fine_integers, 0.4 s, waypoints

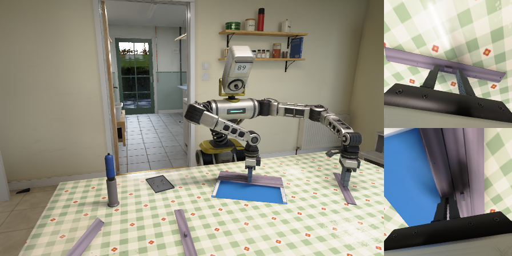R 393 -52 27, 0 1 -100, -86 51 0, 7. L 545 360 32, 1 0 -100, -80 60 -1, 42. Base. Camera 1320 -600 554, -93 26 -25, 27 96 0
39272,-5241,2672,-15552,27249,67,656,54544,35996,3182,-14046,28060,-66,4207,0,0,0

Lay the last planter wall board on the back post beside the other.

39273,-5234,2476,-15570,27237,104,0,54517,35980,1939,-14041,28059,-68,4207,-24,0,0
